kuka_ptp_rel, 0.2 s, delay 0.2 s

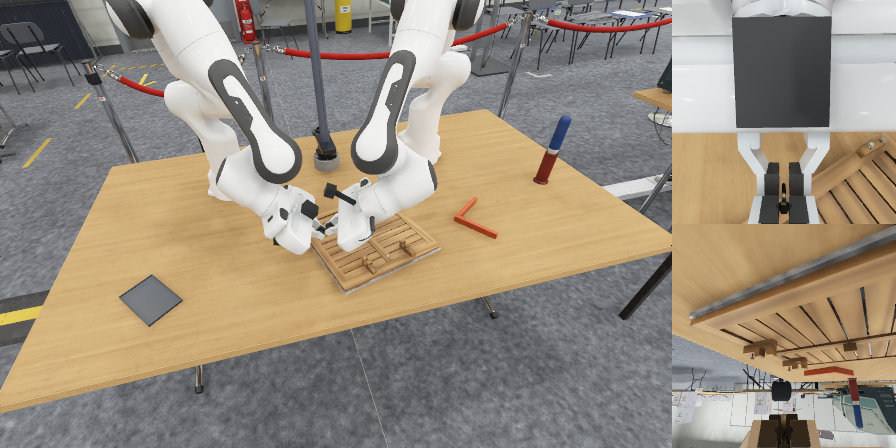R joints -21 20 45 139 95 25 -146, 504 -121 879, 19 71 -68, -97 25 0, 7. L joints 25 32 12 113 81 48 43, 512 -94 891, -21 -82 -54, -97 26 -1, 6. Camera 1155 -205 1467, -74 14 -65, 23 97 -5

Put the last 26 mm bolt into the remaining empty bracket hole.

R: PTP_REL {A1 -1.00, A2 -1.52, A3 -0.33, A4 1.21, A5 -0.84, A6 1.46, A7 0.42}
R: GRIP(8.6)
L: PTP_REL {A1 0.14, A2 -2.33, A3 -0.51, A4 3.18, A5 -2.36, A6 -0.13, A7 -0.68}
L: GRIP(0.0)
